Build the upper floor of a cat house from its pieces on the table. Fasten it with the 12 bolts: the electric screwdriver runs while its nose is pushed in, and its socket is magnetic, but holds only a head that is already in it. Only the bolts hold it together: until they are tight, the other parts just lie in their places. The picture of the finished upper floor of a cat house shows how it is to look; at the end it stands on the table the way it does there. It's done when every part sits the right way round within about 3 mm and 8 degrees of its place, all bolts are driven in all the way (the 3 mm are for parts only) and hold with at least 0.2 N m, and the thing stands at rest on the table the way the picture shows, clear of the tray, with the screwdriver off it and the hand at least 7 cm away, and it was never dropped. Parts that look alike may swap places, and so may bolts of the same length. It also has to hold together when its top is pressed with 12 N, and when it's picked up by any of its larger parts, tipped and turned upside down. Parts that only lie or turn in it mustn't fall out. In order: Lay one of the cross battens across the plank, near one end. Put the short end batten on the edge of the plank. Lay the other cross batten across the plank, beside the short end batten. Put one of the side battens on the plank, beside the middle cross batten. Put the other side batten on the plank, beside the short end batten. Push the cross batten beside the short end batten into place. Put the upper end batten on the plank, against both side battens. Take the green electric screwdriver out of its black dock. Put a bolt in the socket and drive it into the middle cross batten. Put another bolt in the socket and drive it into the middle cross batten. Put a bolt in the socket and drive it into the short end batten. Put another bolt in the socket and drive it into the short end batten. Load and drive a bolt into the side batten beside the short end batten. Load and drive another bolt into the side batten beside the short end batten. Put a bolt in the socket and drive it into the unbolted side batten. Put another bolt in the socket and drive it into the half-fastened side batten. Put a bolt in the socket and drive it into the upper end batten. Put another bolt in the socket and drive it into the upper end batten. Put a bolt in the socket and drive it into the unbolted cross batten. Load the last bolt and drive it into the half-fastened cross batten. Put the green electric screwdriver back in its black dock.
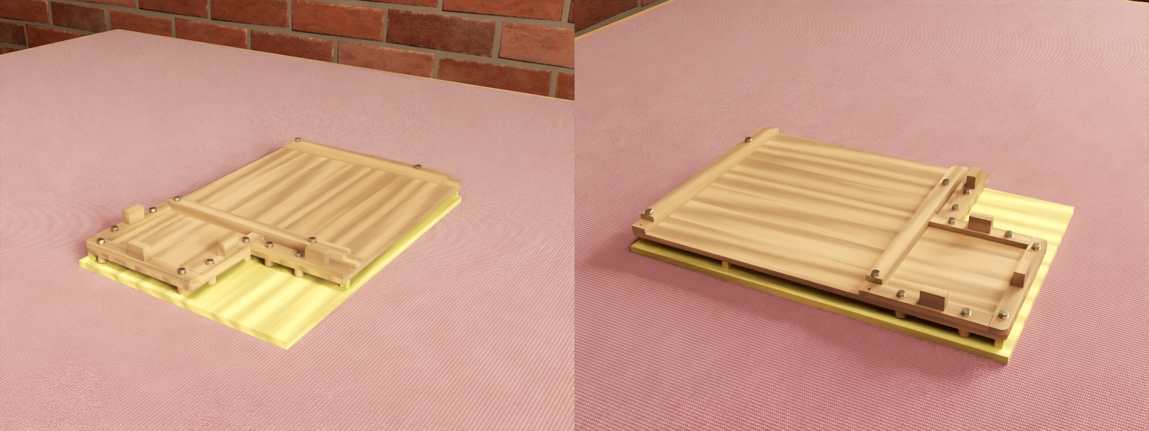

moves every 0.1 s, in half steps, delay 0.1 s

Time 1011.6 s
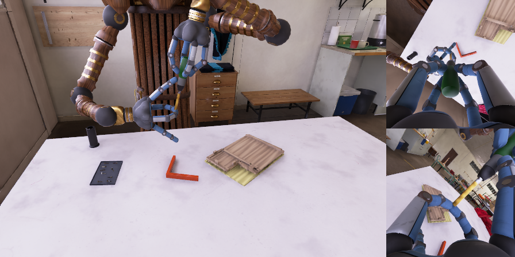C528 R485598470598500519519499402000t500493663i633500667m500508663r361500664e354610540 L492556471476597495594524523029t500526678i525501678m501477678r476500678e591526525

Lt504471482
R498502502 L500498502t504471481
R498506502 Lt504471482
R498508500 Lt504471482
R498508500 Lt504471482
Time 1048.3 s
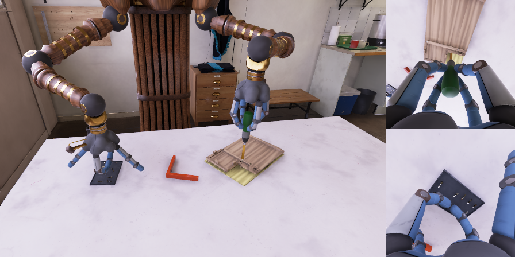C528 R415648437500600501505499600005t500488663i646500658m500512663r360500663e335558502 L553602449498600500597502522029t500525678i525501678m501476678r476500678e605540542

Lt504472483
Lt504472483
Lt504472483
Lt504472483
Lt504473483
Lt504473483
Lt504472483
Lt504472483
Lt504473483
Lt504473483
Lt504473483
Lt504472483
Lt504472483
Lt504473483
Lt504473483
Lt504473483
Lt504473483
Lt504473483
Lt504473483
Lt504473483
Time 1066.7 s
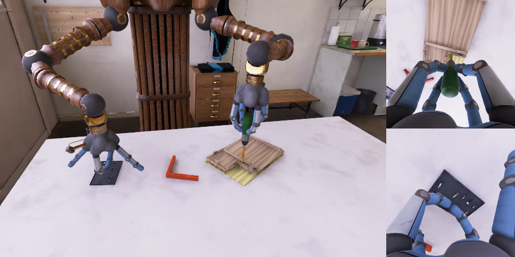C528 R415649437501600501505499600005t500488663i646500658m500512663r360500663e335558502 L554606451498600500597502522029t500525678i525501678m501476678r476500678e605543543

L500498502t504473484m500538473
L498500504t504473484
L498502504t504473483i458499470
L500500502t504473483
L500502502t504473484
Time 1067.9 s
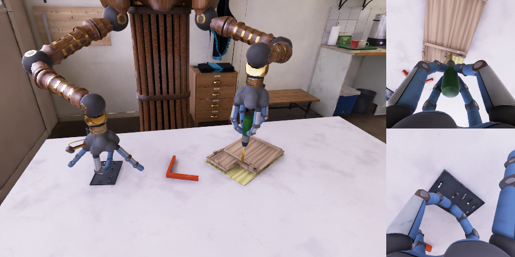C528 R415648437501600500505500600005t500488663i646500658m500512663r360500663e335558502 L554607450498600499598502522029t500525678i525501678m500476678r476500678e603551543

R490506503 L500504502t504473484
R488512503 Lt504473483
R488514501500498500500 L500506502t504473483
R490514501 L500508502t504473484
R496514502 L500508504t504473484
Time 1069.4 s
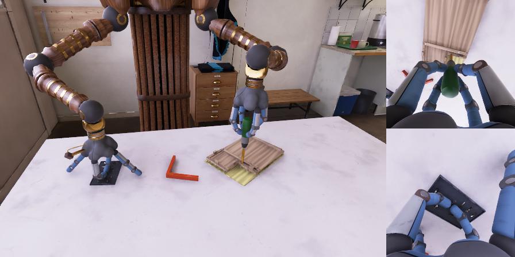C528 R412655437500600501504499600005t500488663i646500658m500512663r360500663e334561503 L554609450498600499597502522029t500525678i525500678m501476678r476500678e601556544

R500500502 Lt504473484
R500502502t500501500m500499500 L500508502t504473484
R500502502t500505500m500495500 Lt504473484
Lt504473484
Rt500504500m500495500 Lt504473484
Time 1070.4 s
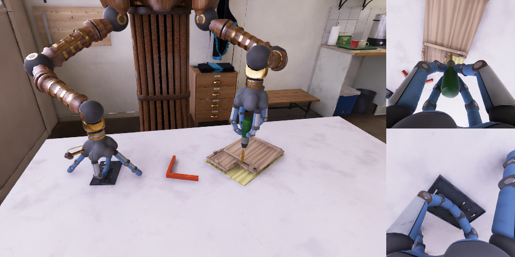C528 R412655437500600501504499600000t500492662i644500659m500507662r359500662e334561503 L554609450498600499597502522029t500525678i525500678m500476678r476500678e601557544

Ri492500506r508500506 L500508502t504473484
Ri492500506r508500506 Lt504473484
Rt500505496i492500505m500492494 Lt504473484i459500471
Lt504473484
Ri494500504 L498508502t504473484
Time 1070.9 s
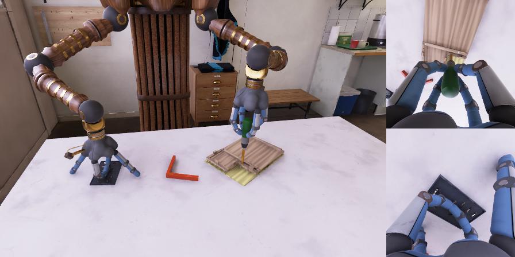C528 R412655437501600500504499600000t500493663i635500667m500508663r368500669e334561503 L554609451498600499597502522029t500525678i525500678m500476678r476500678e601557544

Rt500503498i492500505m500495497r502500501 Lt504473484i458499471
Rr501500500 Lt504473484
R500500502i494500503r500500499 L500508502t504473484
R500496502t500502498i494500504m500496497 Lt504473484
R500490504i494500504r498500498 Lt504473484i459500471
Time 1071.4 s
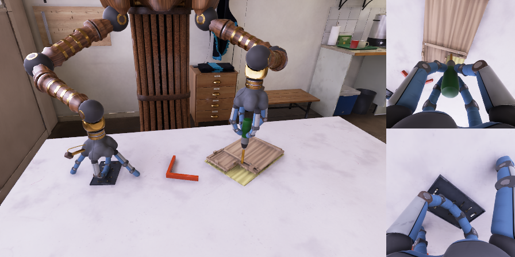C528 R412654437500600500504500600000t500493663i632500668m500507663r369500669e334561503 L554609450498600499597502522029t500525678i525500678m500476678r476500678e600557544

R500482504m500497497r496500497 L500508504t504473484
R498474502i499500500m500497498r493500495 Lt504473484
R500472500m500498498 Lt504473484
R502480500t500501499i503500498r492500494 Lt504473484
R502490502i503500498 Lt504473484i458499471
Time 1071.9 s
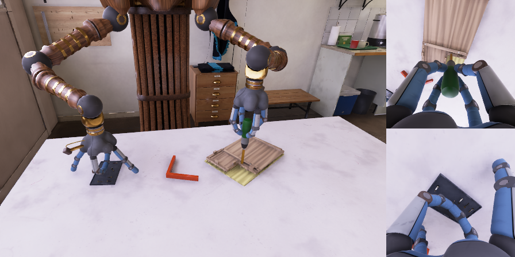C528 R412650437500600500504500600000t500493663i626500672m500507663r371500671e333559503 L554609451498600499597502522029t500525678i525501678m501476678r476500678e601557544

Ri503500498r494500495 L500508502t504473484
Ri503500498m500498499r494500495 Lt504473484
Lt504473483i459499471
Rr493500495 Lt504473484
Ri501500499 Lt504473484
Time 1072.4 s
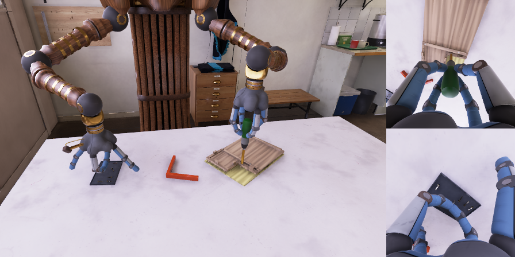C528 R412648437500600501504499600000t500493662i631500669m500507662r368500669e333558503 L554610450498600499597502522029t500525678i525500678m500476678r476500678e601557544

Ri501500499 L500508504t504473484
Lt504473484i458500471
Lt504473484
Ri501500500 L498508502t504473484r532499479
Lt504473484i459499471
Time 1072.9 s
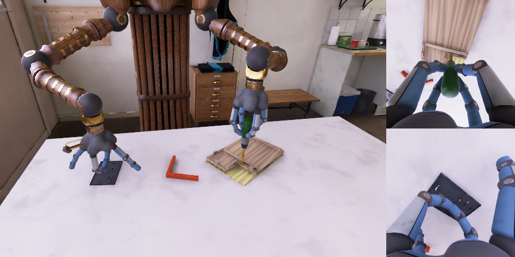C528 R412648437500600501504499600000t500493662i632500668m500507662r362500664e333558503 L554610451498600499597502522029t500525678i525501678m501476678r476500678e601557544

Lt504473483
Lt504473483
Lt504473484
L500508502t504473484
Lt504473484
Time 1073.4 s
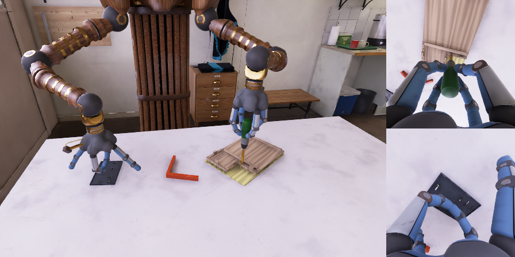C528 R412648437500600501504499600000t500493662i633500668m500507662r362500664e333558503 L553610450498600499597502522029t500525678i525500678m501476678r476500678e600557544

L500508504t504473484i455503466m506539473r534496479
Lt503474484i458508467m512539473r535491479
Lt503474484i460514468m518538473r535485479
L498508502t503474484i465516473m521538473r536483479
Lt502474484i466516475r536483478
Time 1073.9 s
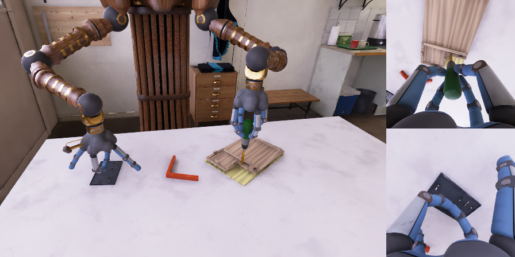C528 R412648437500600501504499600000t500493662i633500668m500507662r362500664e333558503 L554610451498600499597502523027t500524677i518492676m487477677r473509678e601557544

Lt502474484i465515474m518538473
Lt502473483i461512472
Lt503473483i458507471m504539472r530492480
Lt503474484i456501471m496538474r527498482
Lt503474484i455498470m493538473r526501482
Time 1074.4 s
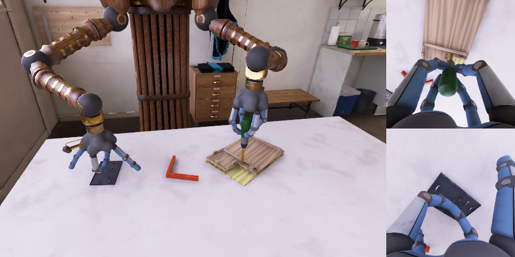C528 R412648437500600501504499600000t500493662i633500668m500506662r362500664e333558503 L554610451498600500597502522028t500524677i529506679m511477677r481495676e600557544

Lt504474484m492538473r525502482
Lt504474484i455497470
Lt504474484m493539473r526502482
Lt504474484i456498471
Lt504474484
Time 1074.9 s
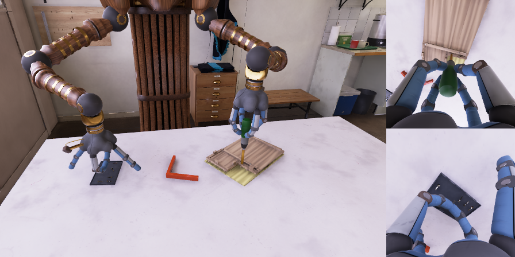C528 R412648437500600501504499600000t500493662i633500668m500506662r362500664e333558503 L554610451498600500597502522029t500525678i528503678m506476678r479497676e600557543

Lt504474484r528501482
Lt504474484i456498471m495539473
Lt504474484
Lt504474484r528501482
Lt504473484r529501481
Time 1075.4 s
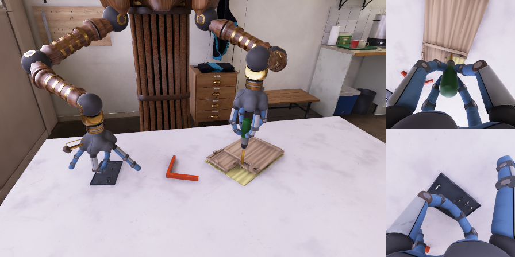C528 R412648437500600501504499600000t500493662i633500668m500506662r362500664e333558503 L554610451498600500597502522029t500525678i527502678m504476678r478498677e600557544

Lt504473484i457498471r529501481
Lt504473484
Lt504473483m497539473
Lt504473483
Lt504473483
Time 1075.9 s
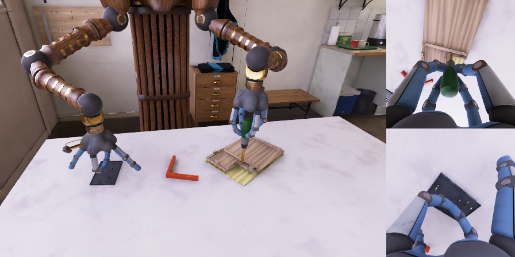C528 R412648437500600501504499600000t500493662i633500668m500506662r362500664e333558503 L554610450498600500597502522029t500525678i526501678m502476678r478499677e600557544

Lt504473483
Lt504473483
Lt504473483
Lt504473483
Lt504473483
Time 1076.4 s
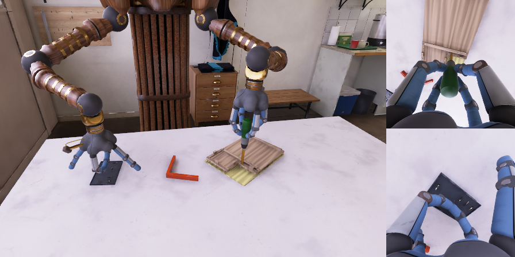C528 R412648437500600501504499600000t500493662i633500668m500506662r362500664e333558503 L554610450498600499597502522029t500525678i526501678m502476678r477500677e600557544

Lt504473483
Lt504473483r530501480
Lt504473483
Lt504473483m498539472
Lt504473483
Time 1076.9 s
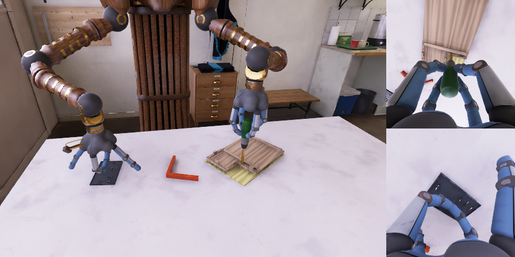C528 R412648437500600501504499600000t500493662i633500668m500506662r362500664e333558503 L554610450498600499597502522029t500525678i526500678m501476678r477500677e600557544

Lt504473483r531500481
Lt504473483
Lt504473483
Lt504473483
Lt504473483
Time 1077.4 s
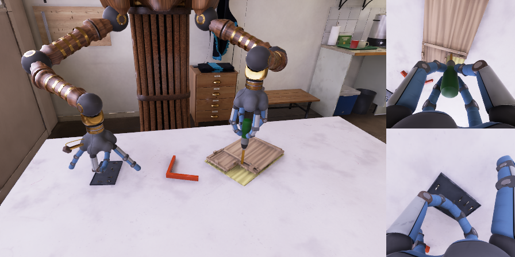C528 R412648437500600501504499600000t500493662i633500668m500506662r362500664e333558503 L554610450498600499597502522029t500525678i526500678m501476678r477500677e600557544

Lt504473483i458500471
Lt504473483
Lt504473483
Lt504473483
Rt500502499 Lt504473483
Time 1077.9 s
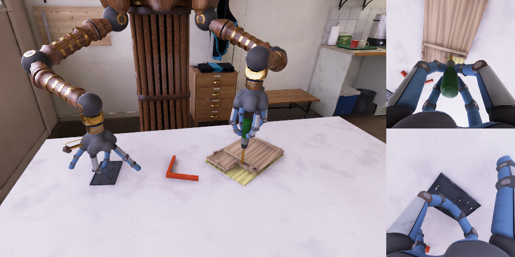C528 R412648437500600501504499600000t500493662i633500668m500506662r362500664e333558503 L554610450498600499597502522029t500525678i526500678m501476678r477500677e600557544

Lt504473483
Lt504473483
Lt504473483
Lt504473483
Lt504473483
Lt504473483r531499481
Lt504473483
Lt504473483
Lt504473483
Lt504473483
Lt504473483
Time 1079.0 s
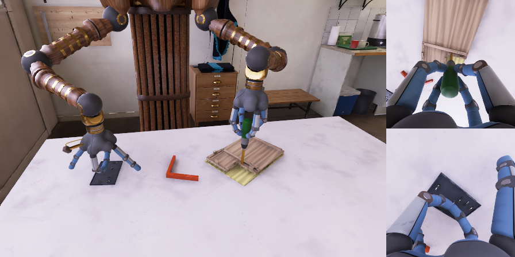C528 R412648437500600501504499600000t500494662i633500668m500507662r362500664e333558503 L554610450498600499597502522029t500525678i526500678m501476678r477500677e600557544

Lt504472483
Lt504472483r530499481
Lt504473483
Lt504473483
Lt504472483
Lt504472483
Lt504472482
Lt504472482
R502496502 Lt504472483i458501472
R509488505 L500508504t504472483
R519476510 L500506504t504472483
R534460516e512480483 L504502504498500504500t504472483
R547448521500502500500 L513498505499500508500t504472482
R555440524504510498500 L523500510498498514500t504472483
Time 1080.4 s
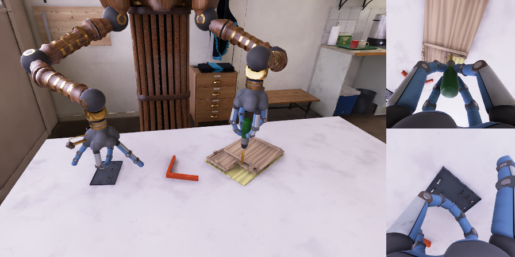C528 R416643439501600501504499600000t500494662i633500668m500507662r362500664e334556501 L554610451497600499597503522029t500525678i526500678m501476678r477500677e601557544

R557444526509520493500 L531502511496500521500t504472482
R553454525514534484500 L539504510495500527500t504472482i458501471
R547464523520546478500 L543510509493500529500t504472482
R541472522524554475500e503538514 L545512509493500529500t504472483e510530541
R539480522526558475500 L543512507495498531500t504472482
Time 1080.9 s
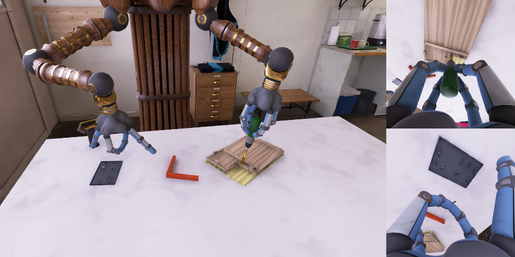C528 R431630446512599509529488595000t500494662i633500668m500507662r362500664e337558500 L562610452476597495595524521029t500525678i526500678m501476678r477500677e605564555

R539482522529560475500 L543514507495498529500t504472482
R539482524533558474500e503552528 L537514510495500525500t504472483
R539484522536556476500 L527506509496500519500t504472482
R540484520540554478500 L515494506497500510500t504472482
R540482520542552479500e515548525 L502474504498498504500t504472482i457500470
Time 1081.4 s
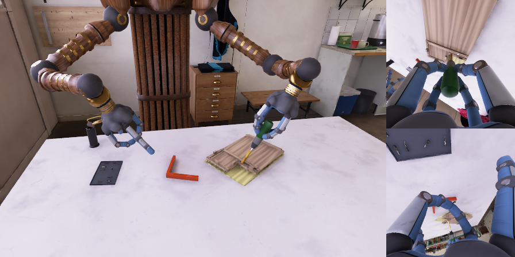C528 R444624452543588521568454558000t500494662i633500668m500507662r362500664e336571507 L572613454453588491586548520029t500525678i526500678m501476678r477500677e606571563

R539480522542550479500 L490458505t504472482
R537484522544546481500 L483446506t504472482
R537488522546542481500e517546528 L475436509t504472483i458501471e509474487
R538488520548540483500 L459426512t504472482
R541486522552538482500 L441420516500502500500t504472482
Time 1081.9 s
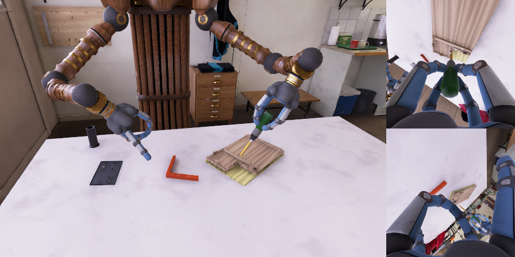C528 R456618458569567528571429497000t500494662i633500668m500507662r362500664e339584516 L569601455452587490585549521029t500525678i525500678m500476678r476500677e607567563

R541484526556538482500e524550536 L430424520502502498500t504472482i458501470e502474480
R537484528558536482500 L424432522504502496500t504472482
R539482526558532482500 L416440521503502494500t504472482
R543482524560528481500e530548537 L408448520503502494500t504472482e492472459
R541484524562524481500 L408450520505502493500t504472482e493458456
